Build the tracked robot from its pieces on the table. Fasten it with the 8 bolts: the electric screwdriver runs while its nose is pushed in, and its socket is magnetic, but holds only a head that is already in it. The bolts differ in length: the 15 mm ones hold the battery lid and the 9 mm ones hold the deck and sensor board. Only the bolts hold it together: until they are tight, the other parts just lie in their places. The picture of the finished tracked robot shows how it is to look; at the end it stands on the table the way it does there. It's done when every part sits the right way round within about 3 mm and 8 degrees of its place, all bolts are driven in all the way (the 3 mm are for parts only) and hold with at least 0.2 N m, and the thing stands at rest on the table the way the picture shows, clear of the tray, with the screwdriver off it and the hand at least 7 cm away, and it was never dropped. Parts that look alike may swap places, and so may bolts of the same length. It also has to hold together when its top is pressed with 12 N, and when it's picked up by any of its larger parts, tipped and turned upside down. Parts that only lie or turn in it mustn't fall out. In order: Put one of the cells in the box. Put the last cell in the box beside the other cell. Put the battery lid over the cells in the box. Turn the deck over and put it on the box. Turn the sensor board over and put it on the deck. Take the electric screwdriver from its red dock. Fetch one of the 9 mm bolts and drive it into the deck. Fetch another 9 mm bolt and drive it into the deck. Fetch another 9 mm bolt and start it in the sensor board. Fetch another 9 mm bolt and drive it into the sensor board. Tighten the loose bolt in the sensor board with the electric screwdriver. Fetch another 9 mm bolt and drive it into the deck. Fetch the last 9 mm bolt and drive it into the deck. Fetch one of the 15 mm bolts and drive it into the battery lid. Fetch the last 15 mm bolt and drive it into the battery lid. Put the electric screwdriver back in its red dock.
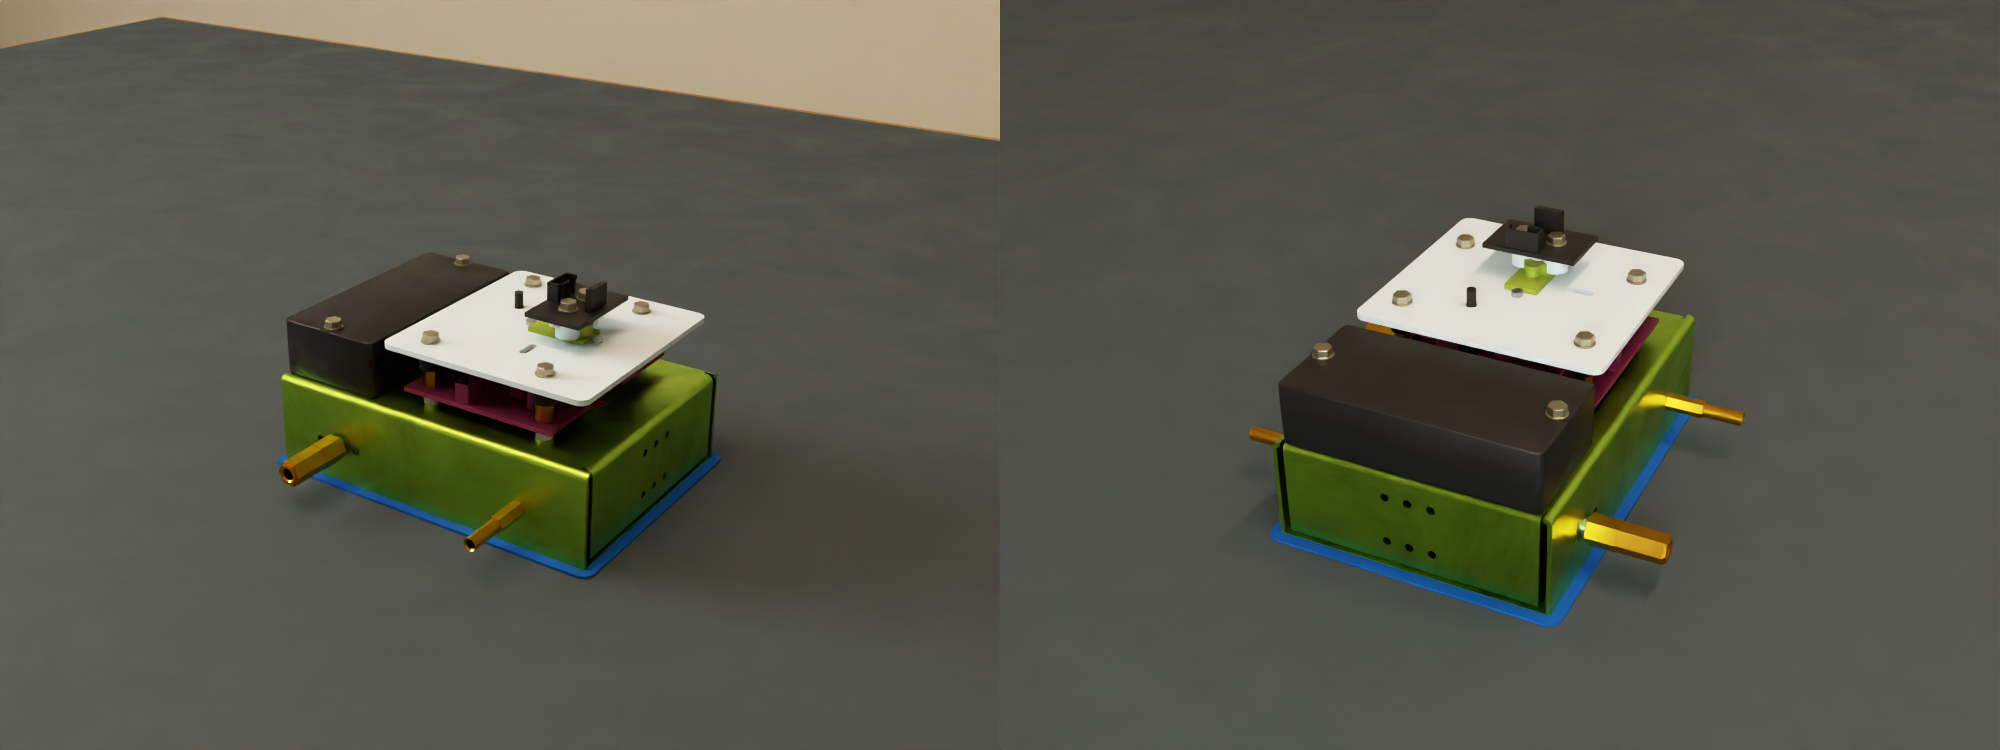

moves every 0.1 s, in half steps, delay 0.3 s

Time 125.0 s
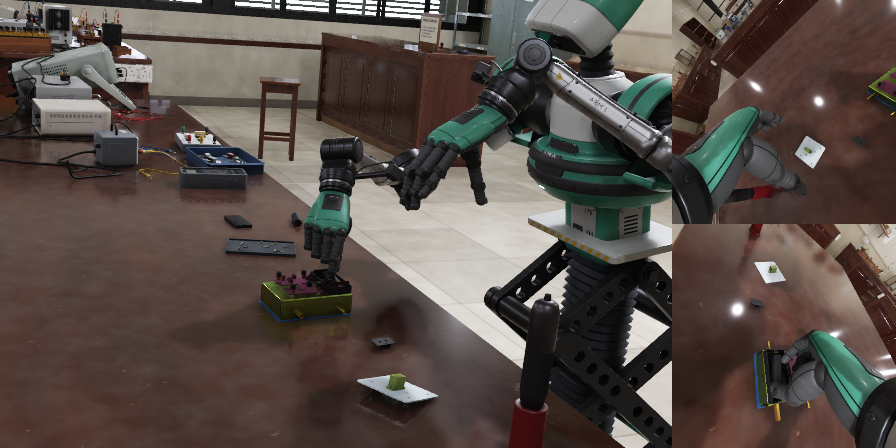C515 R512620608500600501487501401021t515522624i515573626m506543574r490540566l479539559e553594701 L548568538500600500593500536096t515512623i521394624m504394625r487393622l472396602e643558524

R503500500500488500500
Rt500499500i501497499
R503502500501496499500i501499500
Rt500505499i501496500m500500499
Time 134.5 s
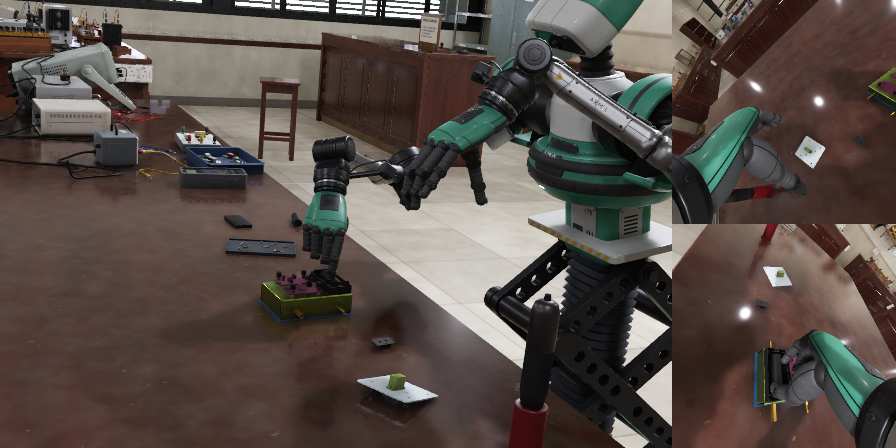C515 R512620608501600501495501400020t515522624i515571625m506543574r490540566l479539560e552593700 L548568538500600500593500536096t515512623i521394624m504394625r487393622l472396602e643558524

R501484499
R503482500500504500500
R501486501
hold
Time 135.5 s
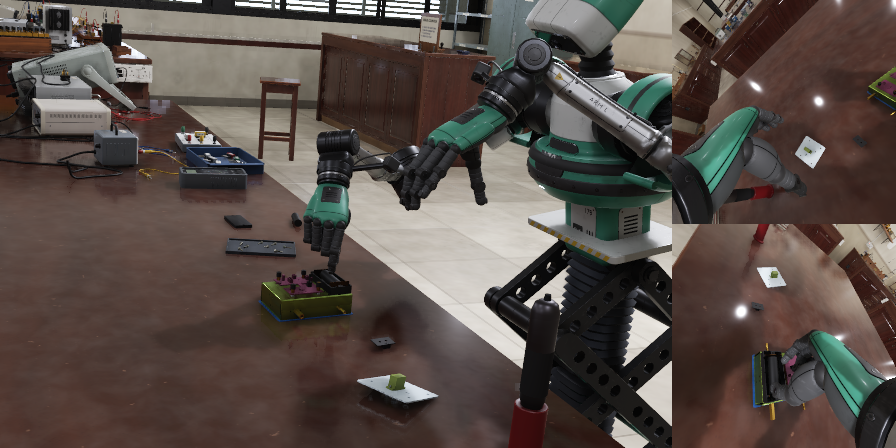C515 R512617608501600501490501400020t515522624i515571625m506543574r490540566l479539560e552593701 L548568538500600500593500536096t515512623i521394624m504394625r487393622l472396602e643558524

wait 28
R499500499500496500500t500501500
R497500497499486501500t501508498i501494499m500500499l500500499
R497500494499476501500t501515496i502486497m500500497r500500497l500500497
R497500494500470500500t502523493i503478494l501500497
R496502493500466500500t501518495i502483495m500500497r500500497
R496502493500466500500t502516495i502486495m500500497r500500497l501501498
R496502493500466500500t501508498i501493498m500500497l500500498
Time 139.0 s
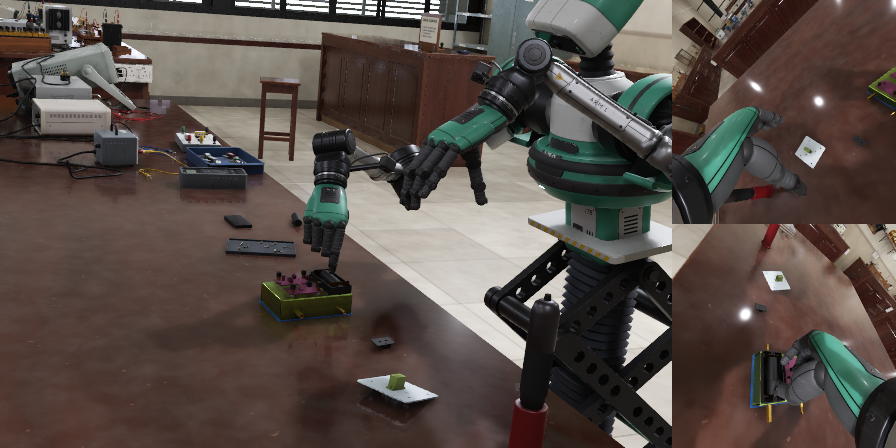C515 R511617607500600500502500400005t516533622i516562623m506543572r490540564l479539558e550591698 L548568538500600500593500536096t515512623i521394624m504394625r487393622l472396602e643558524

R496502493500466500500t501512496i502488496m500500497r500500497l500500498
R495502494500470500500t501509497i501491497m500500497r500500497l500500498
R496500496500474500500t502514494i502486494m500500497l500501498
R497498497500482500500t502516493i502484492m500500497r499501497l500501498
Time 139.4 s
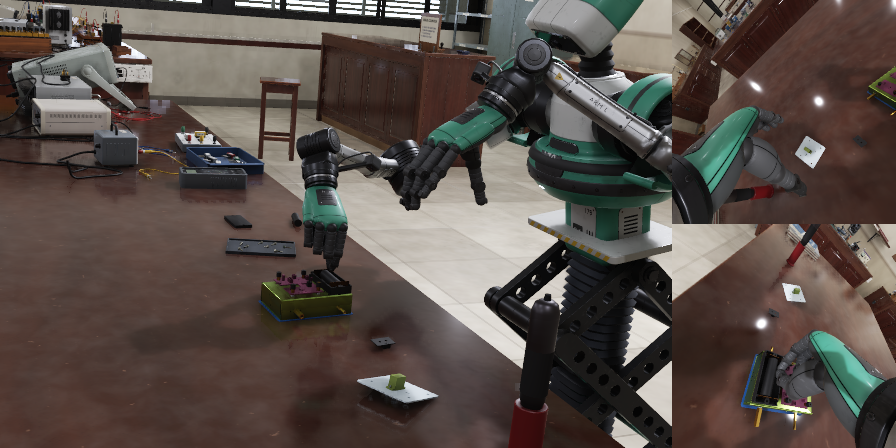C515 R510618606500600500527500404000t516543620i518553621m506543568r491540561l479540555e548587692 L548568538500600500593500536096t515512623i521394624m504394625r487393622l472396602e643558524

Rm500500497l500501498
Rt502516493i502483492m500501498
Rt502516493i500483492r500501499l500501499
Rm500501499r500502499
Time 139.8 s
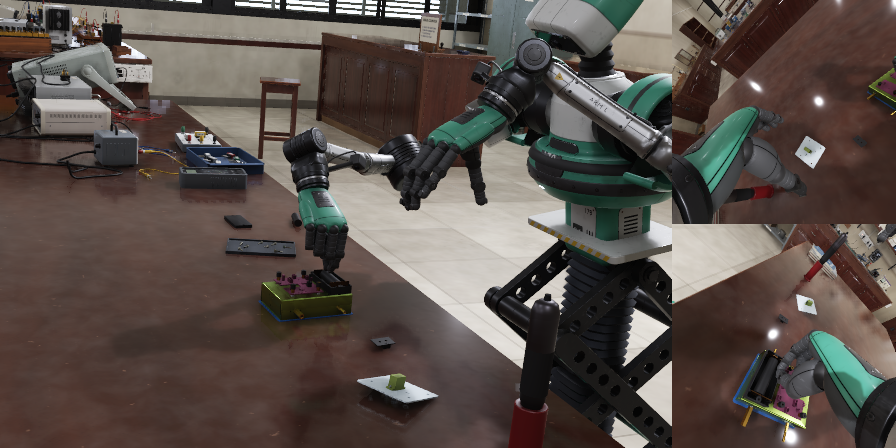C515 R510618605500600500543500410000t516544620i519553622m507543565r490541557l479541552e547584688 L548568538500600500593500536096t515512623i521394624m504394625r487393622l472396602e643558524

Rt502518492i503482491
R500504500
R501508499i502481491
R501512499i502481491
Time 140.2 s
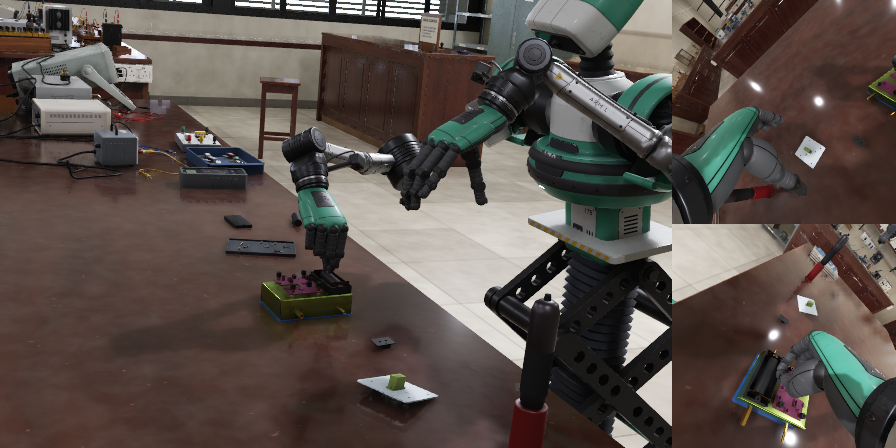C515 R510618605500600500543500410000t516544621i518553623m507545563r490542556l478542551e547584688 L548568538500600500593500536096t515512623i521394624m504394625r487393622l472396602e643558524

R500512500t503518492
R500512500i502480490
R500510500i503480490
R503508500t503519491
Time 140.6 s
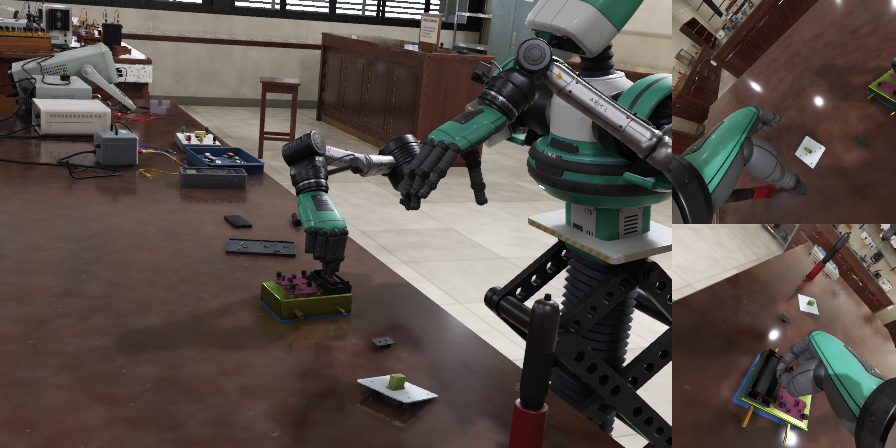C515 R510620604500600501543500410000t515544621i518553623m507545562r490543556l478542551e547585688 L548568538500600500593500536096t515512623i521394624m504394625r487393622l472396602e643558524

R507504502
R510502505
R511502506
Rt504520491
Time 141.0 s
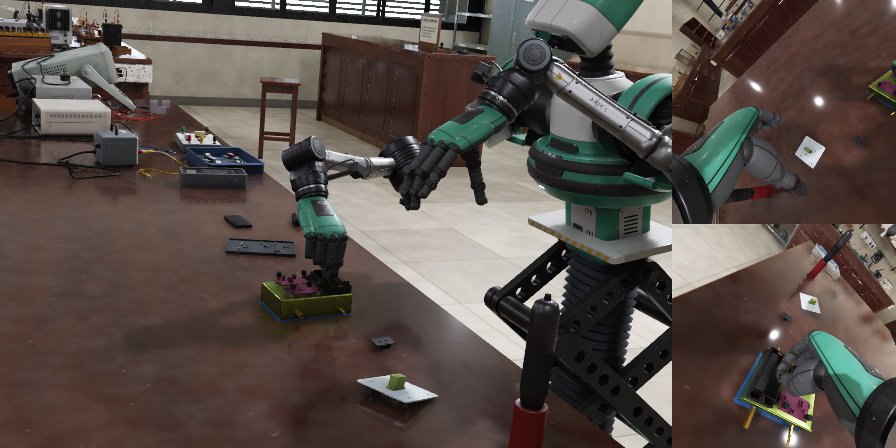C515 R510622604500600500543500410000t515544621i517552623m507545562r490543556l478542551e548586688 L548568538500600500593500536096t515512623i521394624m504394625r487393622l472396602e643558524

R503500503
R500500500
Ri504479490
hold
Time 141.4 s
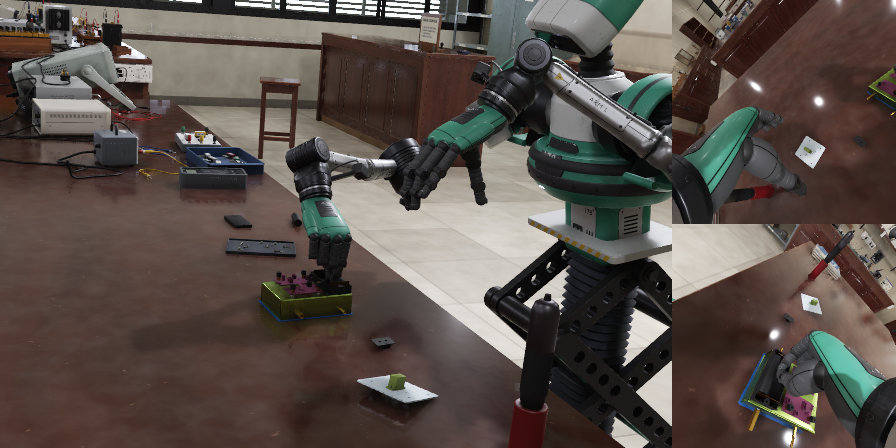C515 R511622605500600500543500410000t514544622i517553623m507545562r490543556l478542551e549587690 L547568538500600500593500536096t515512623i521394624m504394625r487393622l472396602e643558524

Ri504479489
Rt504521490i504478489
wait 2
R501500504
R503500506
R501500507
R501502507
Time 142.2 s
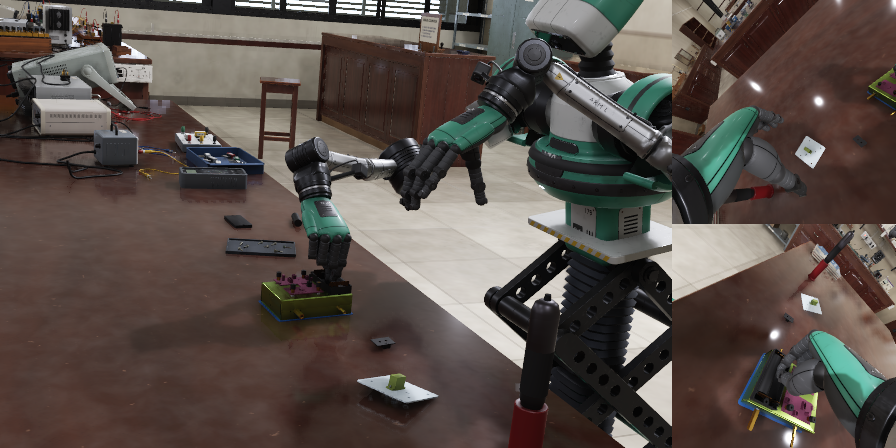C515 R511622605500600500543500410000t514544622i517552624m507545562r490543556l478542551e548587689 L548568538500600500593500536096t515512623i521394624m504394625r487393622l472396602e643558524

R501502507
R503500509500500500500
R503500509
R503502509
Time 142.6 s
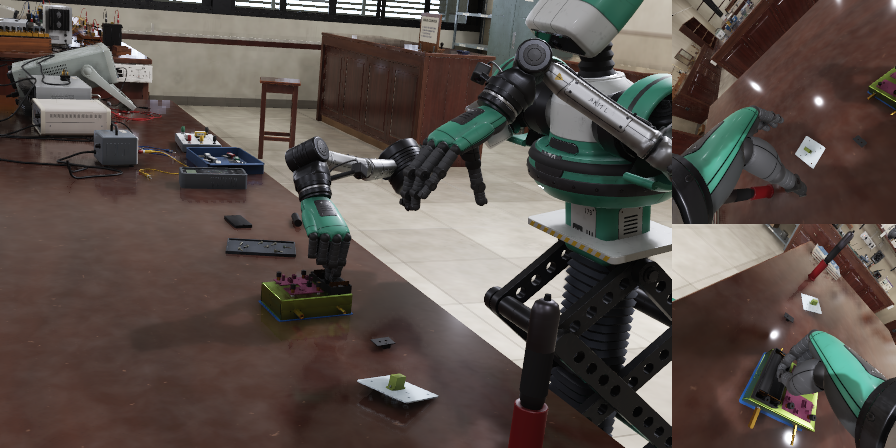C515 R511622606500600500543500410000t514545622i517553624m507545562r490543556l478542551e548587690 L548568538500600500593500536096t515512623i521394624m504394625r487393622l472396602e643558524

R503502509
R503502509
R501502510
R502502511i505476488
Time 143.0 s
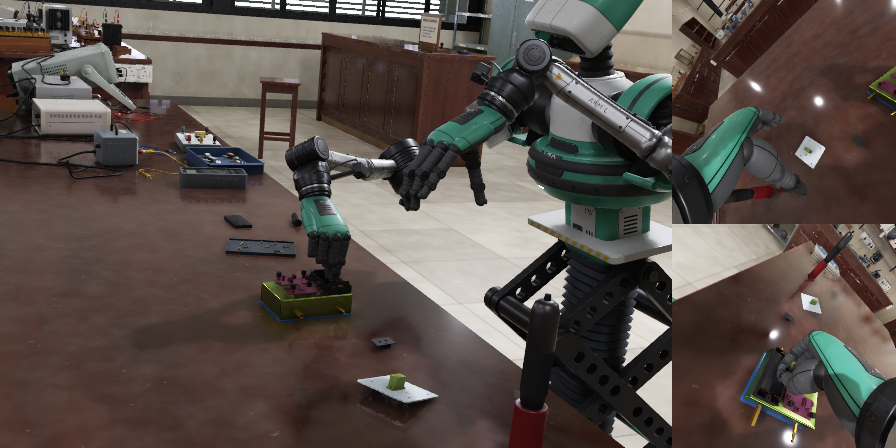C515 R511622607500600500542500409000t514545622i517554624m507545562r490543556l478542551e549587691 L547568538501600500593499536096t515512623i521394624m504394625r487393622l472396602e643558524

hold
hold
hold
hold
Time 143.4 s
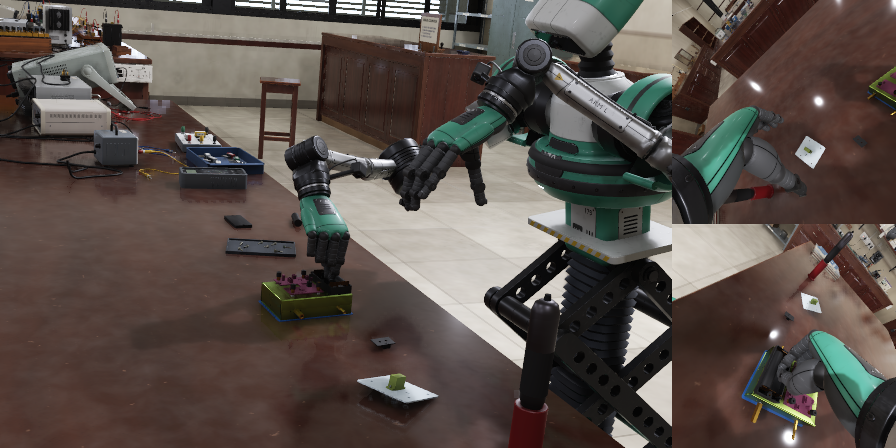C515 R510622607500600500542500409000t514546622i516554625m507545562r490543556l478542551e549587692 L547568538501600500593499536096t515512623i521394624m504394625r487393622l472396602e643558524

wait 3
R501500504
R496498501
R493494501
R494488500t504521490
R496482498
R499482499
R501486499
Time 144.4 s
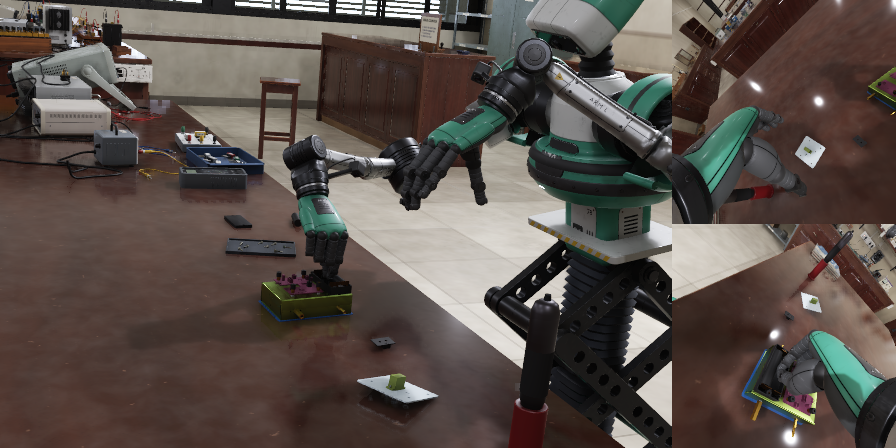C515 R510621608500600500543500410000t514545622i517553624m507545562r490543556l478542551e548586691 L548568538500600500593500536096t515512623i521394624m504394625r487393622l472396602e643558524

hold
R500498500
hold
hold
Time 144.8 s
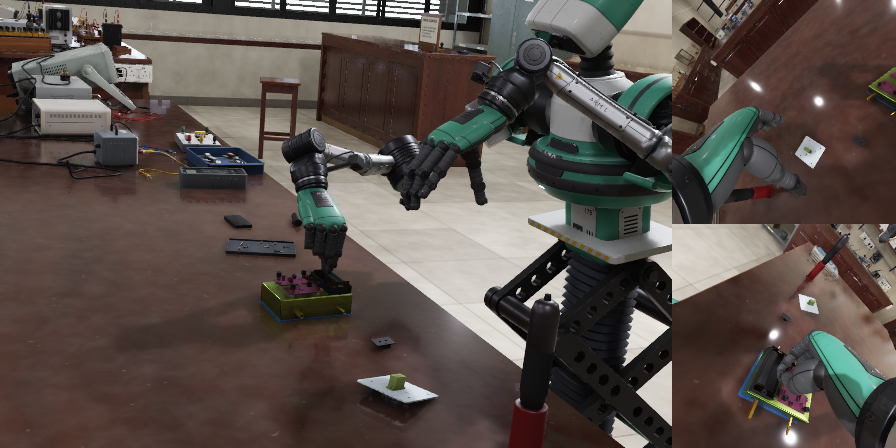C515 R509618608500600500543500410000t514545622i517553624m507545562r490543556l478542551e547585691 L548568538500600500593500536096t515512623i521394624m504394625r487393622l472396602e643558524

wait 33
R500494500
R500480500
R499464501
R498454507500504500500
R498454515500510500500
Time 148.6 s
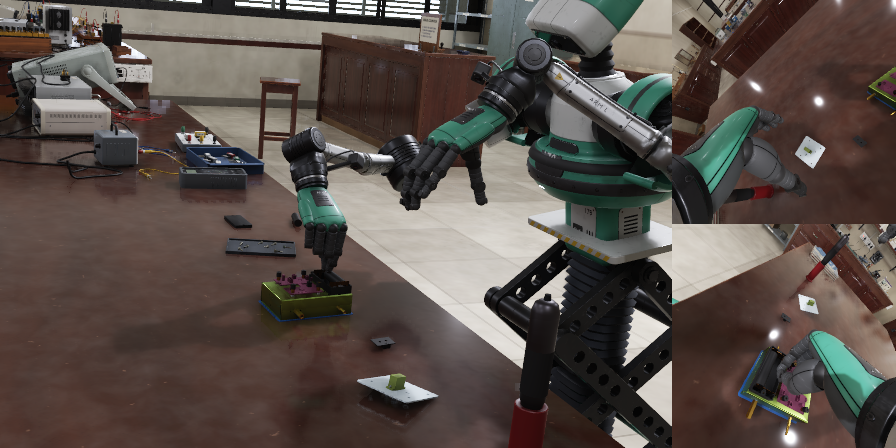C515 R509618607500600500543500410000t514545622i517553624m507545562r490543556l478542551e547585691 L548568538500600500593500536096t515512623i521394624m504394625r487393622l472396602e643558524

R496468531500520500500
R495484548500530500500t504521490i504478488
R494498558500536500500t503507497i502491496m500500502r500499502l500499501
R492502559500538500500t501481503i499515501m500499507r500498506l501499503
